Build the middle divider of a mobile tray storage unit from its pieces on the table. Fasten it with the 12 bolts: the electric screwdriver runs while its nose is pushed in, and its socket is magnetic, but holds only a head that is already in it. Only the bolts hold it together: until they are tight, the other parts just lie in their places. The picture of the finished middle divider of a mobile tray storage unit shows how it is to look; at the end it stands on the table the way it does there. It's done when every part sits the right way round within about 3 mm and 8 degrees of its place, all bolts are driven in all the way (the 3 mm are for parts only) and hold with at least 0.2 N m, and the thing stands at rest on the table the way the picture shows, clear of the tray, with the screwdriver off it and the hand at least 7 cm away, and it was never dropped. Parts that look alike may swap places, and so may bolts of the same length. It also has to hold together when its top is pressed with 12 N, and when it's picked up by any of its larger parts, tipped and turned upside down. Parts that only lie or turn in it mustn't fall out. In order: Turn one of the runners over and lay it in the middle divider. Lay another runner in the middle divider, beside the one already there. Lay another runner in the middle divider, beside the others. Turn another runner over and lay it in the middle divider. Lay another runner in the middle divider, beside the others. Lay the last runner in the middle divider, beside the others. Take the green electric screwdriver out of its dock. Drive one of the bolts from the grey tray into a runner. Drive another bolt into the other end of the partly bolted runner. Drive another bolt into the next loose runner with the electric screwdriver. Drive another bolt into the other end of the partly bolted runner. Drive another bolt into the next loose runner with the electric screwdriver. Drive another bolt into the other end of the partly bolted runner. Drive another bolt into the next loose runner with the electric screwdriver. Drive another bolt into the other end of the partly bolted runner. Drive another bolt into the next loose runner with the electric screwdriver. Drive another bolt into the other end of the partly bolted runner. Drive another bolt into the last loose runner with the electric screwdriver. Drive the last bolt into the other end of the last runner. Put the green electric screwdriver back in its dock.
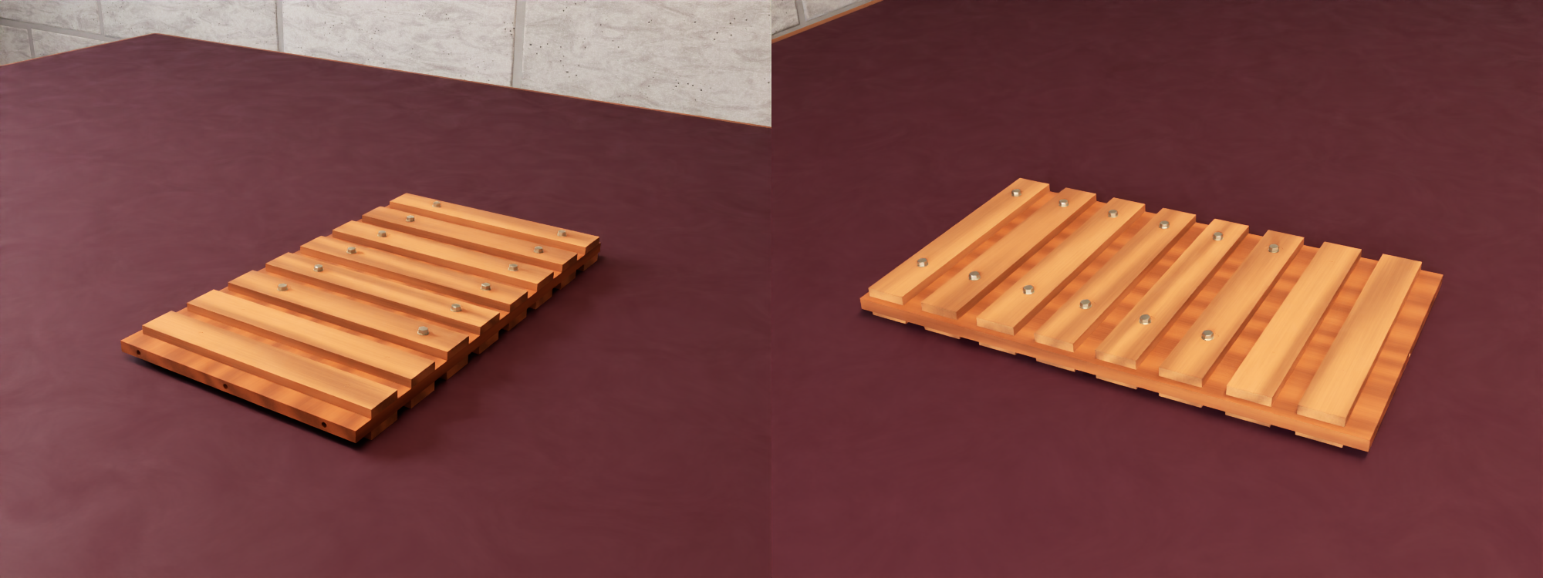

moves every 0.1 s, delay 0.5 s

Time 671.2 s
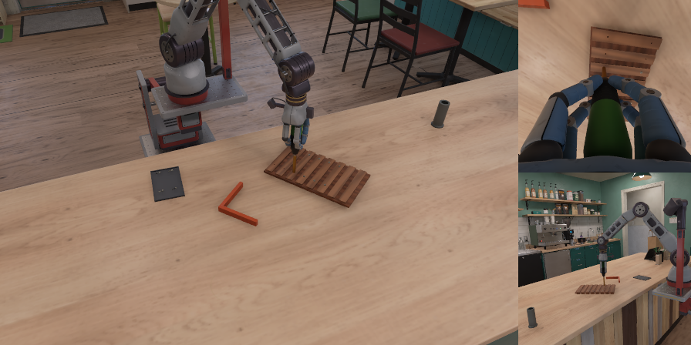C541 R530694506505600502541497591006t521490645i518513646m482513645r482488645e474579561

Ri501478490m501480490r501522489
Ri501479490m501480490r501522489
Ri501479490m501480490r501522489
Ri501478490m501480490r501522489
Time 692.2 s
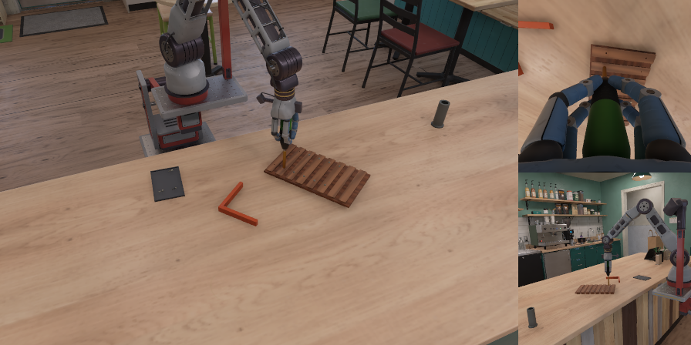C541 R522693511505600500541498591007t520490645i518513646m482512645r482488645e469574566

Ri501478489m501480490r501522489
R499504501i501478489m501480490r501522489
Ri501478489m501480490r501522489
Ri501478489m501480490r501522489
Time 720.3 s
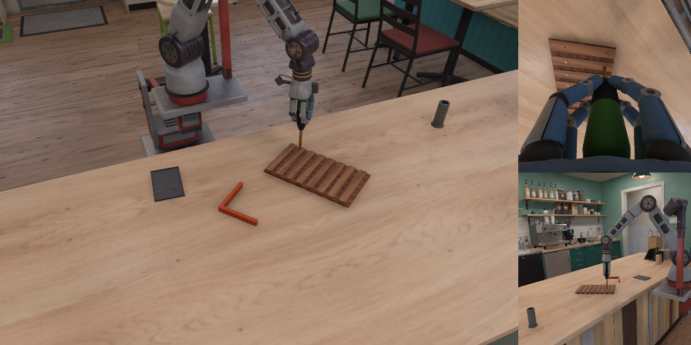C541 R536691534506600500541498591007t521490645i518513646m482512645r482488645e473570578

Ri501478489m501480490r501522489
R499499500i501478489m501480490r501522489
Ri501478489m501480490r501522489
Ri501478489m501480490r501522489
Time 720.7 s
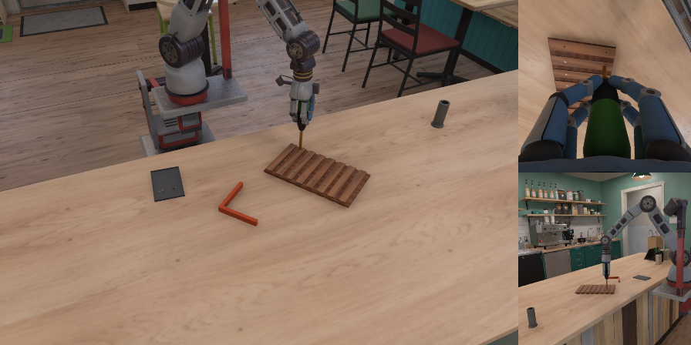C541 R537692534505600500541498591007t521490645i518513646m482512645r482488645e473571578

Ri501478489m501480490r501522489
Ri501478489m501480490r501522489
Ri501478489m501480490r501522489
R500500500i501478489m501480490r501522489
R500502500i501478489m501480490r501522489
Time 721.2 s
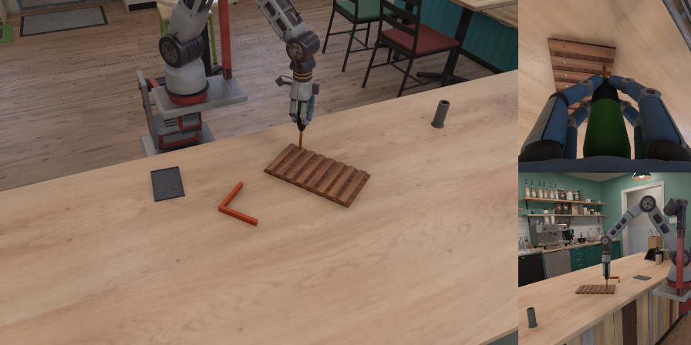C541 R537692535505600500541498591007t521490645i518513646m482512645r482488645e473571578

R500504500i501478489m501480490r501522489
R500504501i501478489m501480490r501522489
R499505500i501478489m501480490r501522489
R499503500i501478489m501480490r501522489
Ri501478489m501480490r501522489
R500503501i501478489m501480490r501522489
R500504500i501478489m501480490r501522489
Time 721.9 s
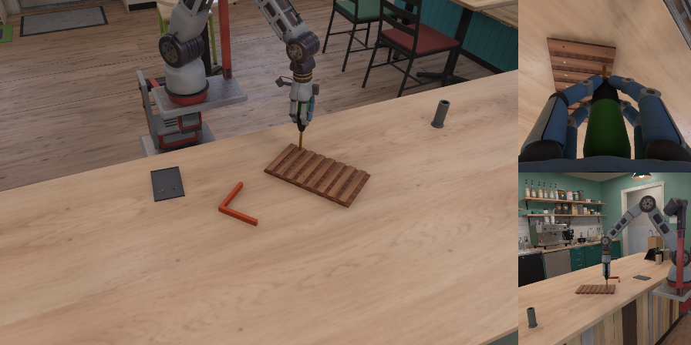C541 R537693534506600500541498591007t521490645i518513646m482512645r482488645e474571578

Ri501478489m501480490r501522489
R499504500i501478489m501480490r501522489
Ri501478489m501480490r501522489
Ri501478489m501480490r501522489
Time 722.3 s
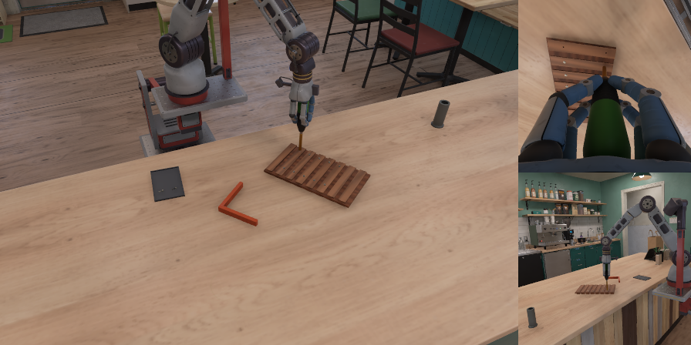C541 R537693535506600500541498591007t521490645i518513646m482512645r482488645e474571577

Ri501478489m501480490r501522489
R500504500i501478489m501480490r501522489
Ri501478489m501480490r501522489
Ri501478489m501480490r501522489
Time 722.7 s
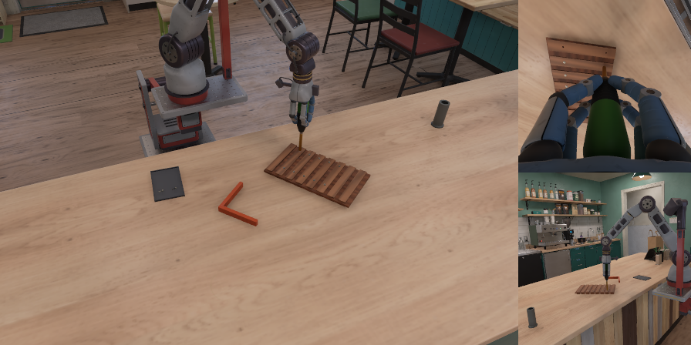C541 R537693535506600500541498591007t521490645i518513646m482512645r482488645e474571577

Ri501478490m501480490r501522489
Ri501478490m501480490r501522489
R499504501i501478490m501480490r501522489
Ri501478489m501480490r501522489
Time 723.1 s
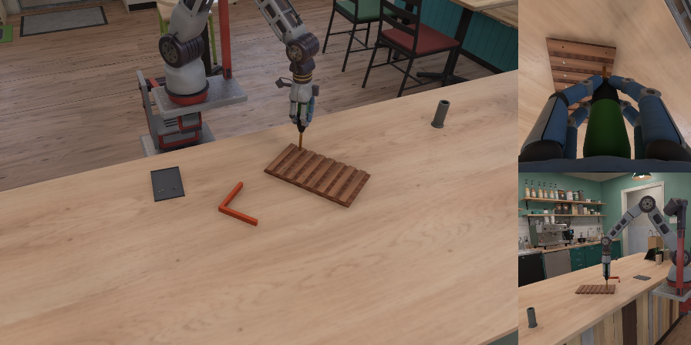C541 R537693534506600500541498591007t521490645i518513646m482512645r482488645e474571577

R500504500i501478489m501480490r501522489
R500504500i501478489m501480490r501522489
Ri501478490m501480490r501522489
Ri501478490m501480490r501522489
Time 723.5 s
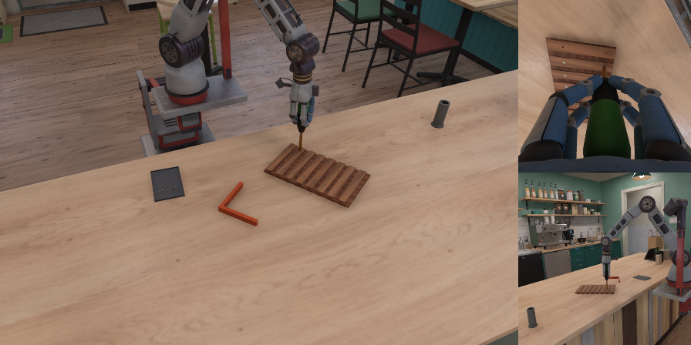C541 R537693534506600500541498591007t521490645i518513646m482512645r482488645e474571577

R499504500i501478490m501480490r501522489
Ri501478490m501480490r501522489
Ri501478490m501480490r501522489
R500504500i501478489m501480490r501522489
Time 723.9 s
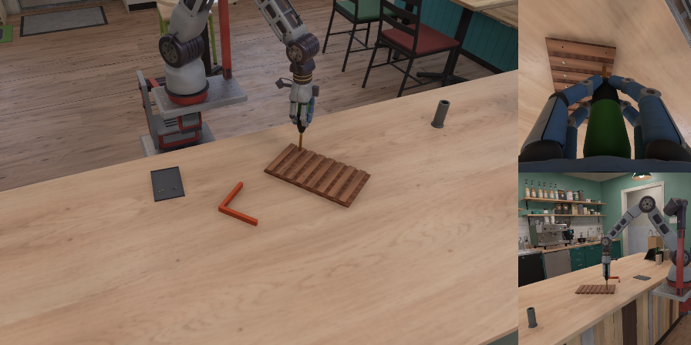C541 R537694535506600500541498591007t521490645i518513646m482512645r482488645e474572577

Ri501478489m501480490r501522489
Ri501478490m501480490r501522489
R499504501i501478490m501480490r501522489
Ri501478490m501480490r501522489
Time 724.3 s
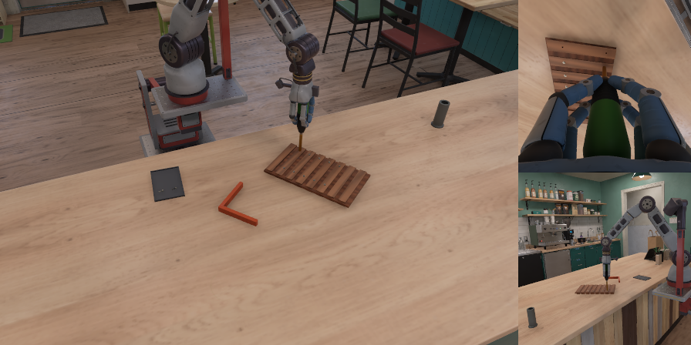C541 R537694535506600500541498591007t521490645i518513646m482512645r482488645e474572577

Ri501478490m501480490r501522489
R500504500i501478490m501480490r501522489
Ri501478490m501480490r501522489
R499505500i501478490m501480490r501522489
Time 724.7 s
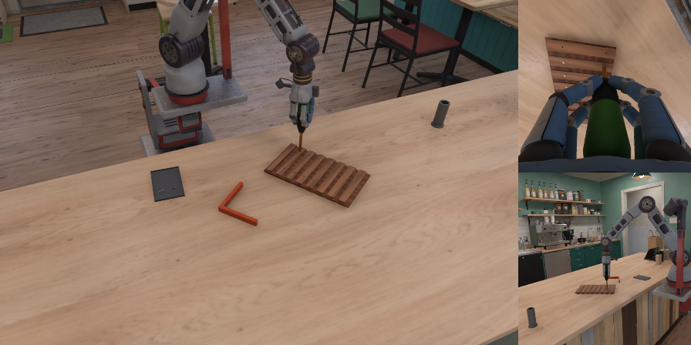C541 R537694534506600500541498591007t521490645i518513646m482512645r482488645e474572577

R499504500i501478490m501480490r501522489
Ri501478490m501480490r501522489
R500504500i501478490m501480490r501522489
Ri501478490m501480490r501522489
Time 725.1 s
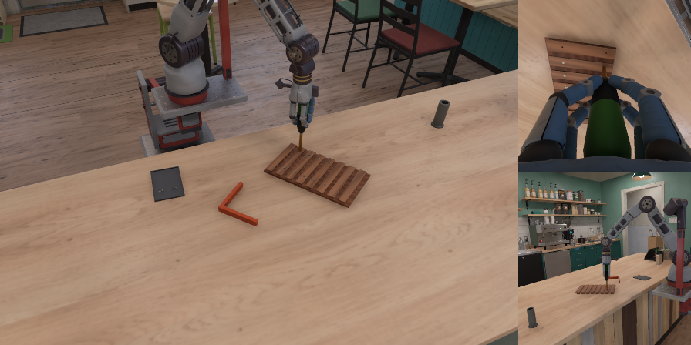C541 R537694535506600500541498591007t521490645i518513646m482512645r482488645e474572577

Ri501478490m501480490r501522489
R499504501i501478490m501480490r501522489
Ri501479489m501480490r501521489
Ri501478489m501480490r501521489
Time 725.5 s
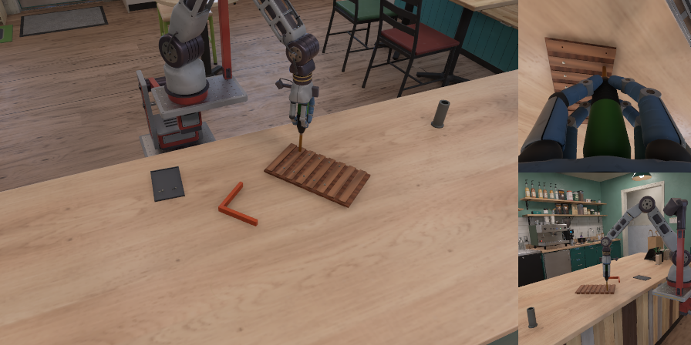C541 R537694535506600500541498591007t521490645i518513646m482512645r482488645e475572577

Ri501478489m501480490r501521489
Ri501478489m501480490r501521489
Ri501478489m501480490r501521489
Ri501478489m501480490r501521489
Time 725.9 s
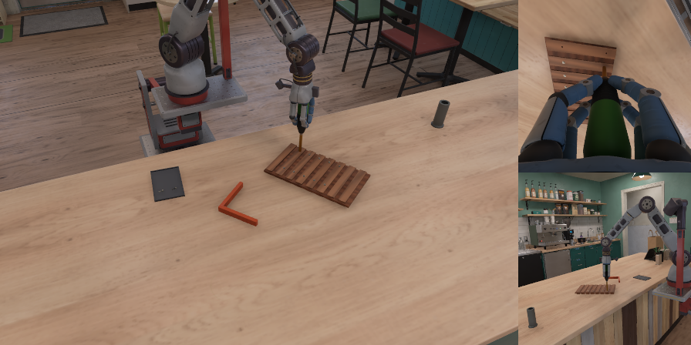C541 R537694535506600500540498591007t520490645i518513646m482513645r482489645e475572577

Ri501478489m501480490r501521489
Ri501478489m501480490r501521489
Ri501478489m501480490r501521489
Ri501478489m501480490r501521489
R499502500i501478489m501480490r501521489
R499499500i501478489m501480490r501521489
R504497501499500503500i501478489m501480490r501521489
R512499504498500509500i501478489m501480490r501521489
R519501506497500515500i501478489m501480490r501521489
R522502506496500518500i501478489m501480490r501521489
R522503506495500518500i501478489m501480490r501521489
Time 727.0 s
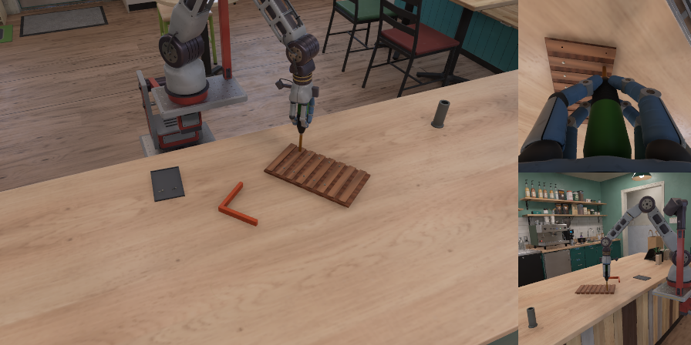C541 R537694535506600499541498591007t520490645i518513646m482513645r482489645e475572577

R521504505495500517500t497512495i501478489m501480490r501521489
R519503504496501515500i501478489m501480490r501521489
R516500503497500512500i501478489m501480490r501521489
R509495502498500508500i501478489m501480490r501521489
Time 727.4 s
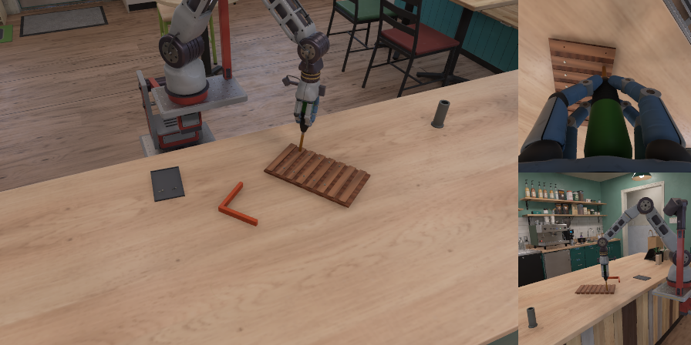C541 R541694536494600497540505591007t520490645i518513646m482513645r482489645e481575577

R500491500499499505500i501478489m501480490r501521489
R491489496500498503500i501478489m501480490r501521489
R482490492500497503500i501478489m501480490r501521489
R474492488500497504500i501478489m501480490r501521489
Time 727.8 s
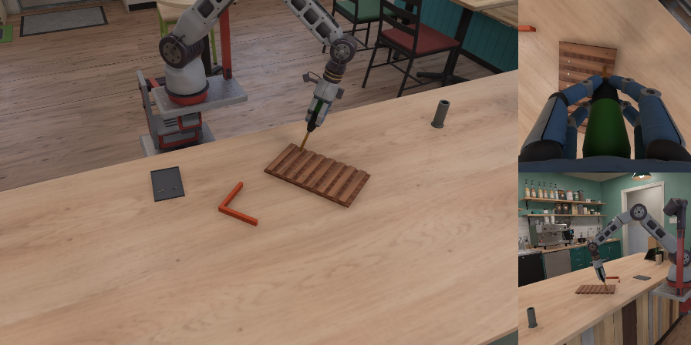C541 R548695538470595490537521590007t520490645i518513646m482513645r482489645e496585578

R467495485501495506500i501478489m501480490r501521489
R461498483502494509500i501478489m501480490r501521489
R457501481502492511500i501478489m501480490r501521489
R455505481503491512500i501478489m501480490r501521489
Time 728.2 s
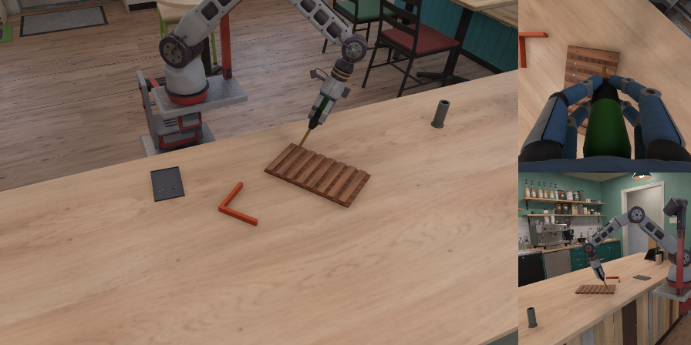C541 R549692538461591488534526590007t520490645i518513646m482513645r482489645e499588578

R455508481504491513500i501478489m501480490r501521489
R455509480504490514500i501478489m501480490r501521489
R456510480504490514500i501478489m501480490r501521489
R456511480505491514500i501478489m501480490r501521489
